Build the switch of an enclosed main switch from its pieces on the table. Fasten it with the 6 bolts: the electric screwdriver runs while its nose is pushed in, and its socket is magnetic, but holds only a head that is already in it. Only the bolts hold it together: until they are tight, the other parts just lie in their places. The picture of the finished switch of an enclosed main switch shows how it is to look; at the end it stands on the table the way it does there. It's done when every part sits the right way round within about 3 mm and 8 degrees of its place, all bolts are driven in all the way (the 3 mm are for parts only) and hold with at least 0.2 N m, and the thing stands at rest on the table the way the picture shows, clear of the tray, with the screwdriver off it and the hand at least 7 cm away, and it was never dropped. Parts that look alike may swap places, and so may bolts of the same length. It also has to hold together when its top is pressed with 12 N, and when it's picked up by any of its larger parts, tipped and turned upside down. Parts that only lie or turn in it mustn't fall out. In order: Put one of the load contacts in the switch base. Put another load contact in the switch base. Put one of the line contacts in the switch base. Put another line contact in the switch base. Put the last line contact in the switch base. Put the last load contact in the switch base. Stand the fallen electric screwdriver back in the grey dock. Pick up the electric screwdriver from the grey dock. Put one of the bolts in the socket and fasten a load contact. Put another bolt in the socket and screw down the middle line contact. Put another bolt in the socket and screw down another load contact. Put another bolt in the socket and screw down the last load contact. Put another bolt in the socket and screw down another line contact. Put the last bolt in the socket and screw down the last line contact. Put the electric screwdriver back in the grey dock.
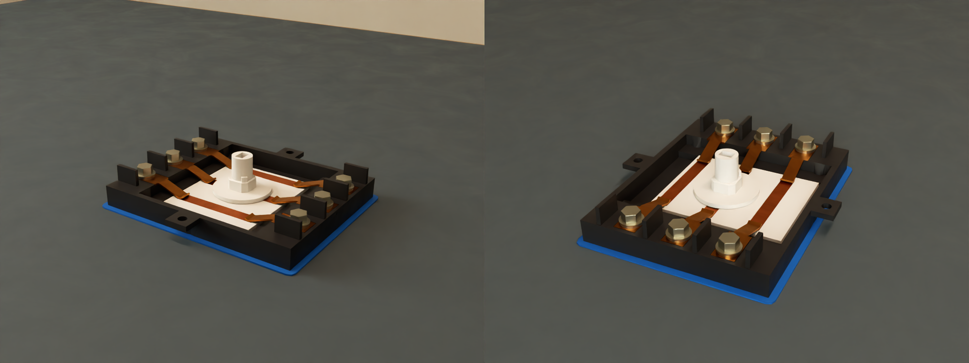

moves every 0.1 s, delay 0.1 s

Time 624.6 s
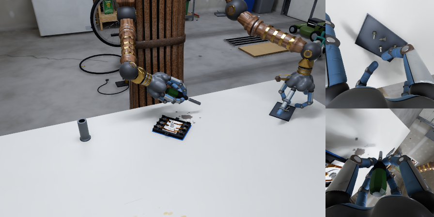C534 R524656514583553515555418487027t500476678i524499678m499522678r478498679e454584601 L666673519500600500433500575020t500520663i644500659m500480663r354500657e595574590

Rt497527483
Rt497527483r539500472
Rt497527483
Rt497527482
Rt497527482
Rt497528482m500464475
Rt497527483i468498480r539501473
Rt497527483
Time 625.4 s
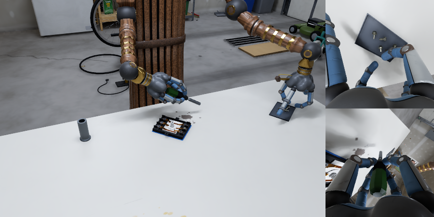C534 R524656514583553515555418487027t500476678i524499678m499523678r478499679e454584601 L666673519500600500433500575020t500520663i644500659m500480663r354500657e595574590

Rt497527483r539501472
Rt497527483
Rt497527483
Rt497527483
Rt497528483
Rt497528483
Rt497528483
Rt497528482r540501471
Rt497528482
Rt497528482
Rt497528483
Rt497528483
Rt497528483m500465476
Rt497528483
Rt497528482
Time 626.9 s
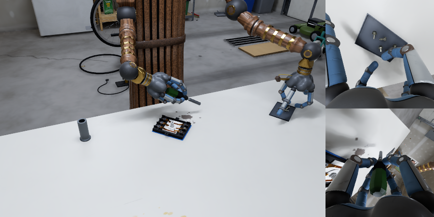C534 R524657514583553515555418487027t500476678i525499678m500523678r478499679e454584601 L666673519500600500433500575020t500520663i644500659m500480663r354500657e595574590

Rt497528483
Rt497528483
Rt497528483
Rt497528483
Rt497528483
Rt497528482
Rt497528482
Rt497528482
Rt497528482
Rt497528482r540500470
Rt497528482
Rt497528482r540500471
Rt497528482r539500472
Rt497528482
Rt497528482
Rt497528482r540500471
Rt497528482
Rt497528482
Rt497528482r539500472
Rt497528482
Rt497528482
Rt497528482r540500471
Rt497528482
Rt497528482
Rt497528482r539500472
Rt497528482
Rt497528482
Rt497528482r540500471
Rt497528482
Rt497528482
Rt497528482r539500472
Rt497528482m500465477 L499500501500501500500
Rt497528482 L497504501500504500500
Rt497528482r540500471 L494509502500507500500
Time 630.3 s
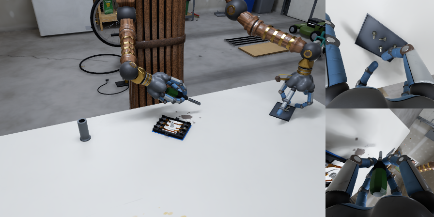C534 R524657514583553515555418487027t500476678i525499678m500523678r478499679e454584601 L666673519500600500435500576020t500520663i644500659m500480663r354500657e595574590

Rt497528482i468499481 L493515503500508500500
Rt497528482 L493518503500508499500
Rt497528482 L495515502500505499500
Rt497529482i467500480 L498509502
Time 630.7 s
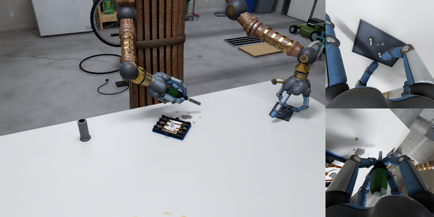C534 R524657514583553515555418487027t500476678i525499678m501523678r478499679e454584601 L663681520500600500444500583020t500520663i644500659m500480663r354500657e596574590

Rt497529482 L499504501
Rt497528482 L499503501
Rt497528482m499465477
Rt497529482
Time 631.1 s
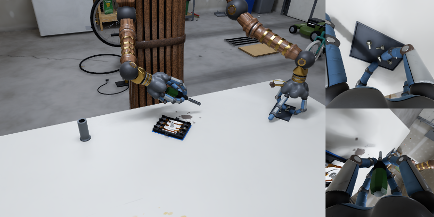C534 R524656514583553515555418487027t500476678i525499678m501523678r478499679e454584601 L663683520500600500444500583020t500520663i644500659m500481662r354500657e596573590

Rt497529482
Rt497529482 Lt500497500m500501501
Rt497528482r540499471 L499500501t500495500m500504501
Rt497528482 Lt500495500
Rt497529482 Lt500495500m500504501
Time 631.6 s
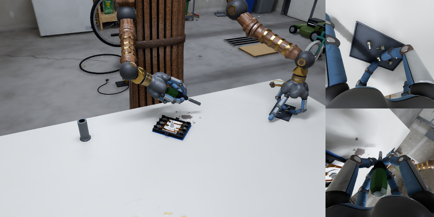C534 R524657514583553515555418487027t500476678i525499678m500523678r478499679e454584601 L663683520500600500444500583014t500517663i644500659m500483662r354500657e596573590

Rt497529481m499466477 Lt500495500m500504501
Rt497529482 Lt500495500m500504501
Rt497529481 Lt500495500m500505500
Rt497529481 Lt500495500m500505500
